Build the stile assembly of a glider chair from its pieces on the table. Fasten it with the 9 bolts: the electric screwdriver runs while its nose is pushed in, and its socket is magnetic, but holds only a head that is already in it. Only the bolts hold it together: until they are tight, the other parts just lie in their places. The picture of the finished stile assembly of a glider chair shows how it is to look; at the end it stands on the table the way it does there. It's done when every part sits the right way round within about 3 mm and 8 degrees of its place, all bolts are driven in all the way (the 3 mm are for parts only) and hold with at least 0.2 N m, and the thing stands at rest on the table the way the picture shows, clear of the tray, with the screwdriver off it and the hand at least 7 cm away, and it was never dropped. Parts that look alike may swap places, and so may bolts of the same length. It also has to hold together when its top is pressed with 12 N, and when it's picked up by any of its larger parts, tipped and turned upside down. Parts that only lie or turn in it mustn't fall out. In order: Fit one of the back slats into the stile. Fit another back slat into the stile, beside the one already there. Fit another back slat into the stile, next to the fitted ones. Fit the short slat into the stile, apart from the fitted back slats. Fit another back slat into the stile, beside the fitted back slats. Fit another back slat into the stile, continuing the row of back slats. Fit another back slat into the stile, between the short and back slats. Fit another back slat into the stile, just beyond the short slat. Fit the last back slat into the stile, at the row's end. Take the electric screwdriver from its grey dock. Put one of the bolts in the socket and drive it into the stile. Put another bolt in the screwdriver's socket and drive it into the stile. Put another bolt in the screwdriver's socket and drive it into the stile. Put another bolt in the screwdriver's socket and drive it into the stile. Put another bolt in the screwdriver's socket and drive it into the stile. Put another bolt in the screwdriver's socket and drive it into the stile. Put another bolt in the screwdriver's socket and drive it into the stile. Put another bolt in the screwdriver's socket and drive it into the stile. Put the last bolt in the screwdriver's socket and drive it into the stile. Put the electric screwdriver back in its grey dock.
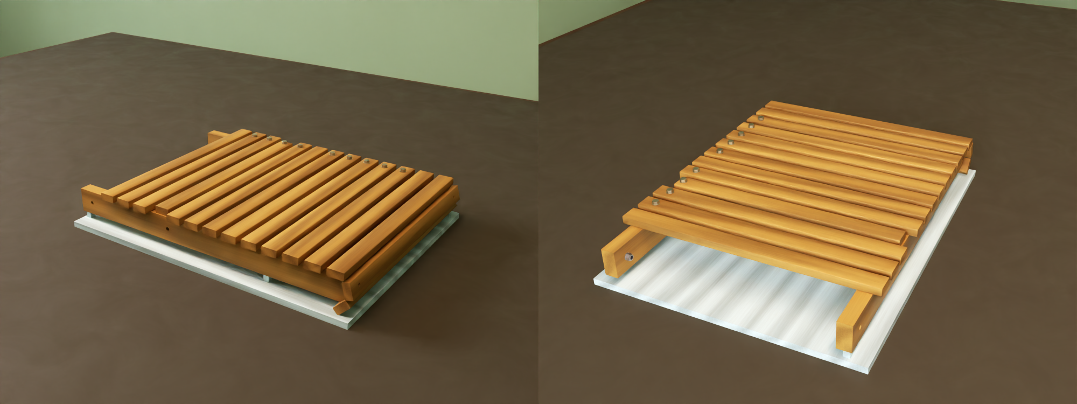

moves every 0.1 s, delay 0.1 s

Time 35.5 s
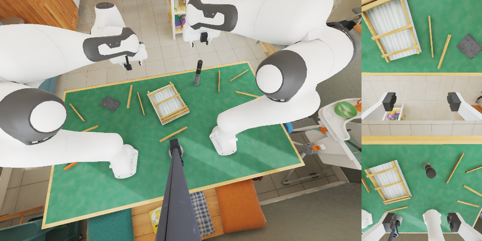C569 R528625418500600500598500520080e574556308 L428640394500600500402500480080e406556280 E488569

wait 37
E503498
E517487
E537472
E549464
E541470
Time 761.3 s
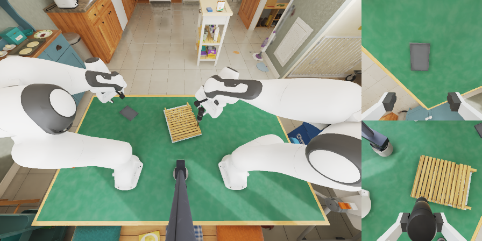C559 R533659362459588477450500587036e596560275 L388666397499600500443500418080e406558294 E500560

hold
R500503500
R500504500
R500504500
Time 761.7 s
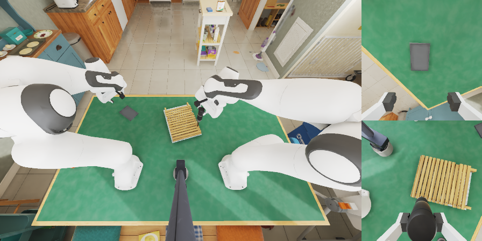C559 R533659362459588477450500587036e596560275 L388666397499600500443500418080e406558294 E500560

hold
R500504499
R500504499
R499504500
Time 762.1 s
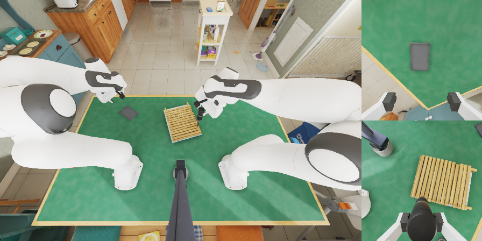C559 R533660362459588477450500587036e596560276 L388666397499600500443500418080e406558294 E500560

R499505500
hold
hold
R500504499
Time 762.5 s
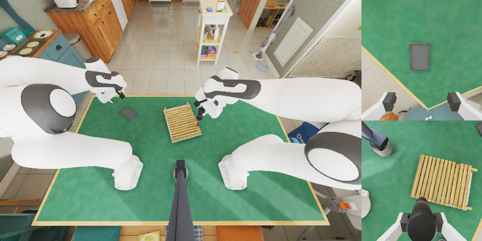C559 R533660362459588477450500587036e596560276 L388666397499600500443500418080e406558294 E500560

hold
hold
hold
Re504499505
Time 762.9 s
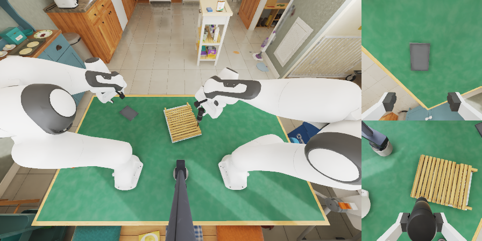C559 R533660362459588477450500587036e596560276 L388666397499600500443500418080e406558294 E500560

R500504500
R500505500
hold
hold
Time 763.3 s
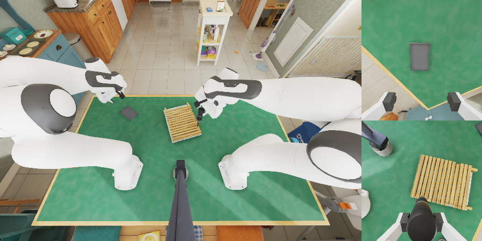C559 R533660362459588477450500587036e597560277 L388666397499600500443500418080e406558294 E500560

hold
hold
hold
hold
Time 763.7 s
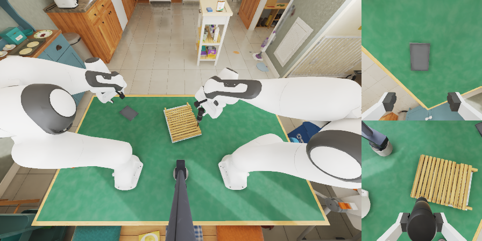C559 R533660362459588477450500587036e597560277 L388666397499600500443500418080e406558294 E500560

R500505499
hold
hold
hold
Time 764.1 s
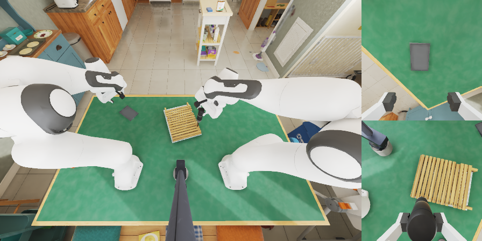C559 R533660362459588477450500587036e597560277 L388666397499600500443500418080e406558294 E500560

hold
hold
hold
hold
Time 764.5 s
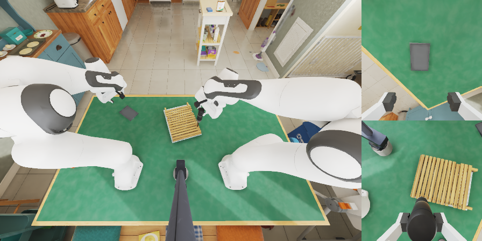C559 R533661362459588477450500587036e597560277 L388666397499600500443500418080e406558294 E500560

hold
hold
hold
hold
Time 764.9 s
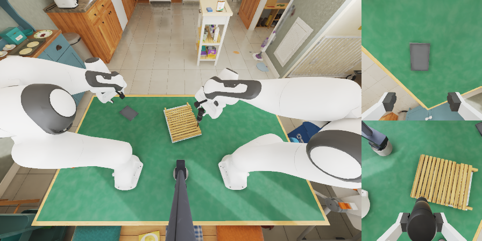C559 R533661362459588477450500587036e597560277 L388666397499600500443500418080e406558294 E500560

R500504500
hold
hold
hold
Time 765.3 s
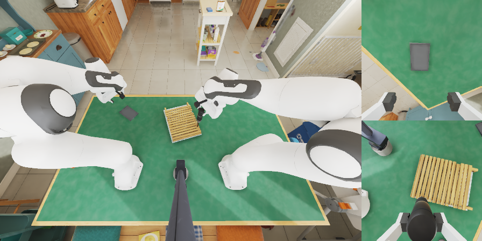C559 R533661362459588477450500587036e597560277 L388666397499600500443500418080e406558294 E500560

R499504499
hold
hold
hold
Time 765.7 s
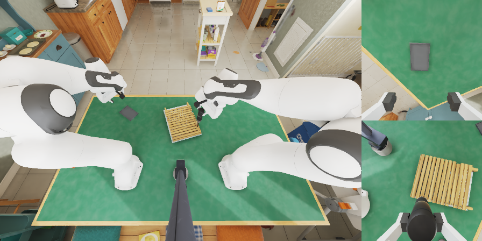C559 R533661362459588477450500587036e597560277 L388666397499600500443500418080e406558294 E500560

R500504500
hold
hold
hold
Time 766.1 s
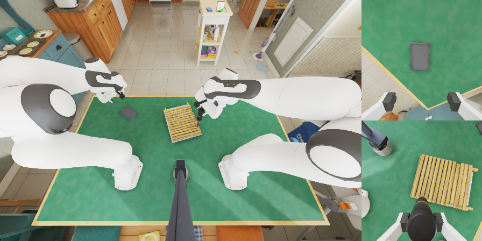C559 R533661362459588477450500587036e597559277 L388666397499600500443500418080e406558294 E500560

hold
hold
hold
hold
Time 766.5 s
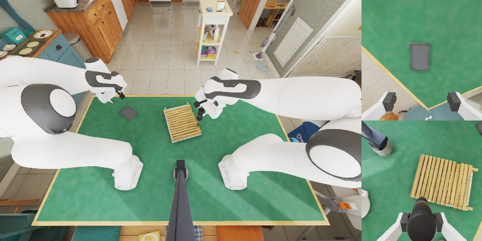C559 R533661362459588477450500587036e597559277 L388666397499600500443500418080e406558294 E500560

hold
hold
R500504499
R500503499
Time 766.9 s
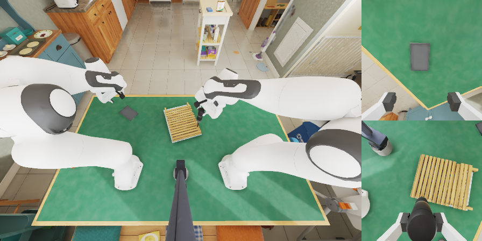C559 R533661362459588477450500587036e597559277 L388666397499600500443500418080e406558294 E500560

R500502500
R499500501499500499500
R497499504498500498500
R495500507496500497500
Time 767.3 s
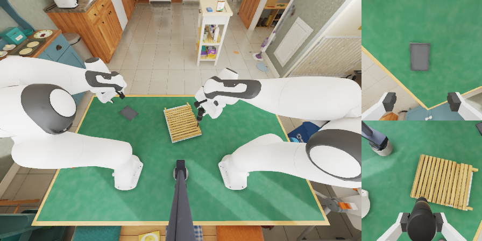C559 R533661362459588476450500587036e597559278 L388666397499600500443500418080e406558294 E500560

R494501511494500496500
R493502513493500496500
R492503513492500496500
R492504513492500496500
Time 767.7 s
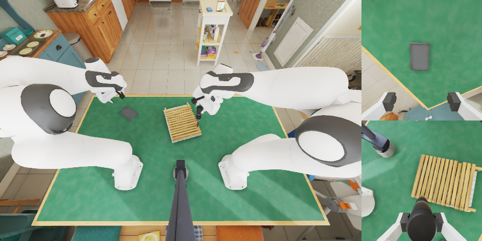C559 R530660366464588469450510586036e592558286 L388666397499600500443500418080e406558294 E500560

R492504513492500496500
R492505513492500496500
R492506513492501496500
R492506512493501496500
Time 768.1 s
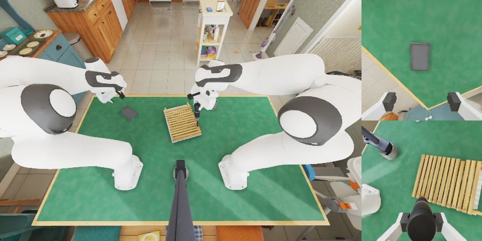C559 R527661371469586460451521584036e587558298 L388666397499600500443500418080e406558294 E500560

R493505511493500496500
R495504508495500497500
R497503505497500499500
hold
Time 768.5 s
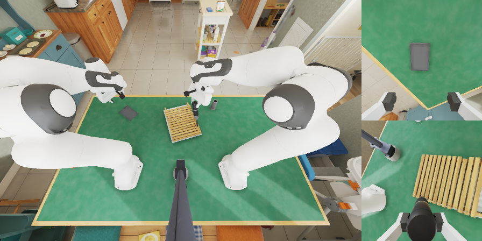C559 R524663377475583451453534581036e582560308 L388666397499600500443500418080e406558294 E500560

R499500500499500500500
R500498499
R500494499
R501489501500501500500
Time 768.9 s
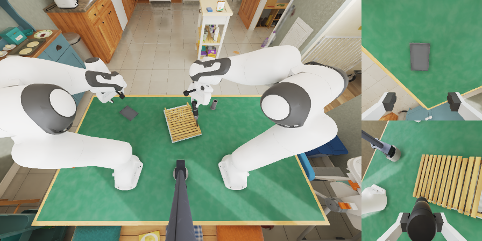C559 R523663377475583450453535581036e582560309 L388666397499600500443500418080e406558294 E500560

R505482505501503499500
R514477512503507498500
R523475519506512498500
R531475525508517498500
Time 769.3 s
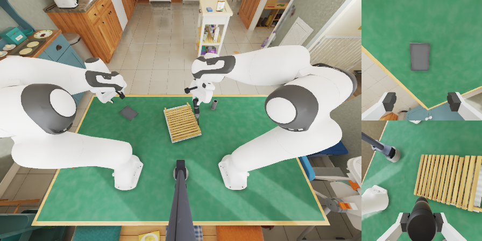C559 R525658378474584452456534583036e584559305 L388666397499600500443500418080e406558294 E500560

R536475528509520498500
R539476530510521498500
R540477532510521498500
R541479532509522500500
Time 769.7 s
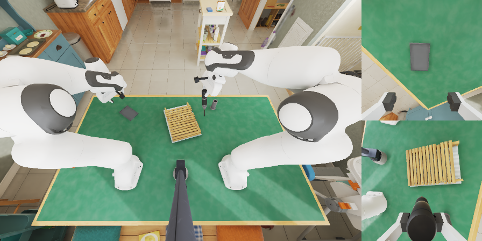C559 R541647391466590473484522596036e590558296 L388666397499600500443500418080e406558294 E500560

R541482533509522501500
R542484533510523502500
R541487532509522503500
R538491529509521504500
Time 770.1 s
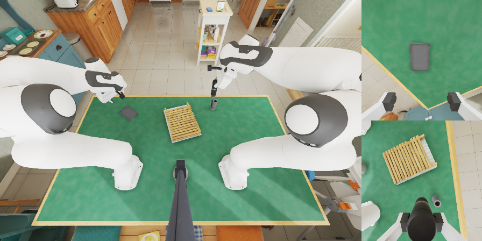C559 R558639405460592498516509598036e593558291 L388666397499600500443500418080e406558294 E500560

R531499525507517503500
R521508516505511502500
R511517509502506501500
R504522504501503501500
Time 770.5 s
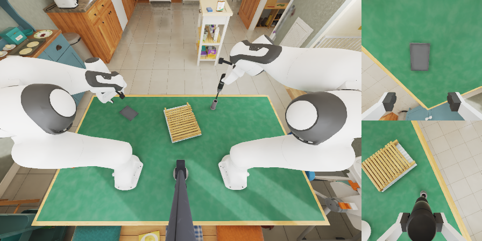C559 R572639415458589518540501592036e594558292 L388666397499600500443500418080e406558294 E500560

R501523501
R500523500
R500523500
R500525499
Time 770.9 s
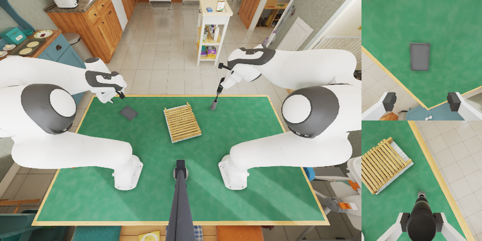C559 R573648416457588520543500590036e593558296 L388666397499600500443500418080e406558294 E500560

R500527499
R500529499
R500528499
R500523500
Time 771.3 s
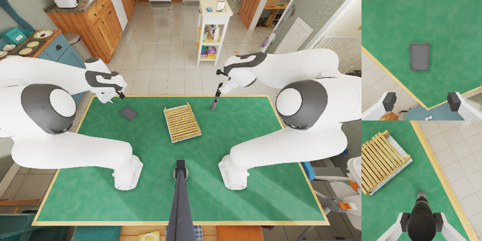C559 R573660416457588520543500591036e591559303 L388666397499600500443500418080e406558294 E500560

R500517500
R500511500
R500507500
R500503500
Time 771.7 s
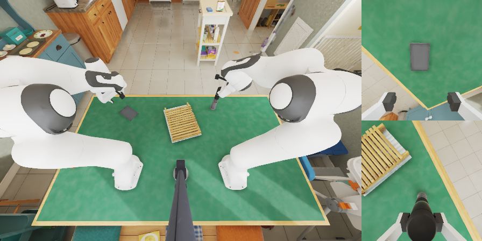C559 R573669416457588520543500590036e590560308 L388666397499600500443500418080e406558294 E500560

R500501500
R500501500
hold
hold
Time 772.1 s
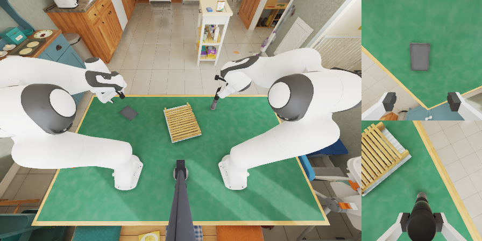C559 R573670416458588520543500590036e590560309 L388666397499600500443500418080e406558294 E500560

R500501500
hold
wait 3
R500501499500500500528
R500502500
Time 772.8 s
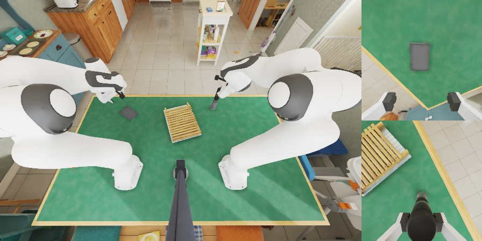C559 R573670416458588520543500590036e590560309 L388666397499600500443500418080e406558294 E500560

hold
hold
R500499500
R501497499
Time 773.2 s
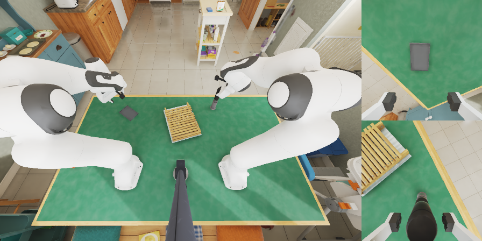C559 R573671416458588520543500590064e590560310 L388666397499600500443500418080e406558294 E500560

R502495499
R505490498
R507484496
R510478495
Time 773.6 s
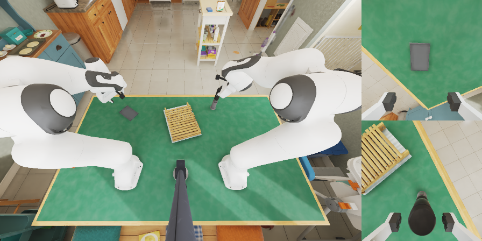C559 R574668415458588520543500590064e590560308 L388666397499600500443500418080e406558294 E500560

R512474495
R512474495
R511477495
R509483496
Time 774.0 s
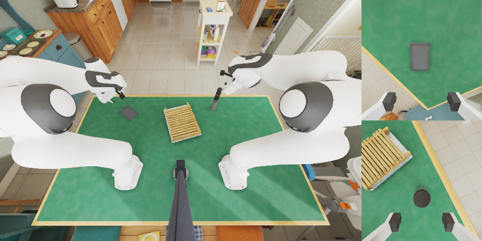C559 R579657413458588520543500590064e593558299 L388666397499600500443500418080e406558294 E500560

R506488498
R503493499
hold
hold
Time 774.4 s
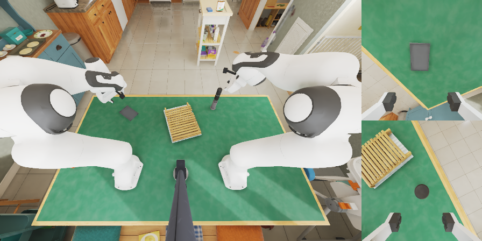C559 R581653412457588520543500591064e594558295 L388666397499600500443500418080e406558294 E500560

hold
hold
hold
hold
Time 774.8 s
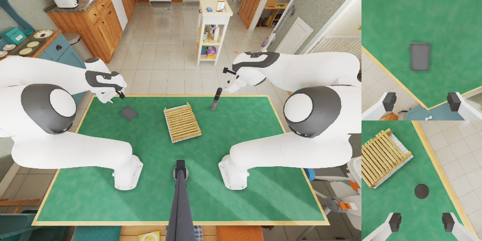C559 R581653412457588520543500591064e594558295 L388666397499600500443500418080e406558294 E500560

hold
hold
hold
hold
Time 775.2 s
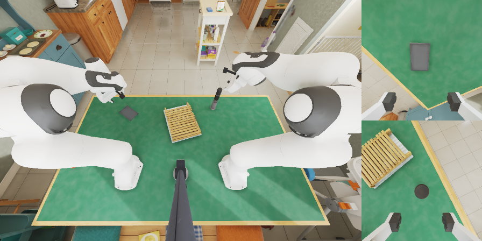C559 R581653412457588520543500591064e594558295 L388666397499600500443500418080e406558294 E500560

done
